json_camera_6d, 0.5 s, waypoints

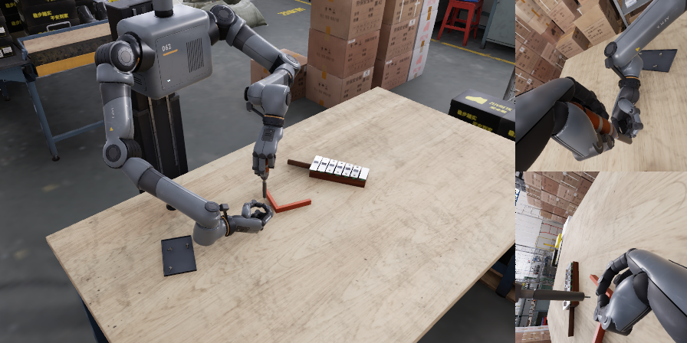R 16 106 1398, 38 -61 69, 83 56 3, 0, tips 17 41 107, 24 52 108, 6 44 68, -13 41 61. L 18 -7 1321, 5 78 63, 32 -61 73, 21, tips 17 -27 124, 25 -64 124, 6 -65 124, -14 -43 56. Base. Camera 991, -1 -81 -59
{"right": {"position": [0.016, 0.106, 1.398], "rotation": [0.407, -0.560, -0.721, 0.829, 0.559, 0.034], "gripper": 0.000, "thumb": [0.017, 0.041, 0.107], "index": [0.024, 0.052, 0.108], "middle": [0.006, 0.044, 0.068], "ring": [-0.013, 0.041, 0.061]}, "left": {"position": [0.018, -0.007, 1.321], "rotation": [-0.947, -0.164, 0.277, 0.318, -0.607, 0.728], "gripper": 0.021, "thumb": [0.017, -0.027, 0.124], "index": [0.025, -0.064, 0.124], "middle": [0.006, -0.065, 0.124], "ring": [-0.014, -0.043, 0.056]}, "base": [0.000, 0.000, 0.000]}

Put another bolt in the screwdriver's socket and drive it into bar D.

{"right": {"position": [0.016, 0.106, 1.398], "rotation": [0.407, -0.561, -0.721, 0.829, 0.559, 0.034], "gripper": 0.000, "thumb": [0.018, 0.043, 0.106], "index": [0.024, 0.051, 0.108], "middle": [0.006, 0.044, 0.068], "ring": [-0.013, 0.041, 0.061]}, "left": {"position": [0.018, -0.008, 1.320], "rotation": [-0.947, -0.164, 0.277, 0.318, -0.607, 0.728], "gripper": 0.006, "thumb": [0.020, -0.059, 0.111], "index": [0.024, -0.050, 0.119], "middle": [0.006, -0.048, 0.117], "ring": [-0.013, -0.042, 0.056]}, "base": [0.000, 0.000, 0.000]}
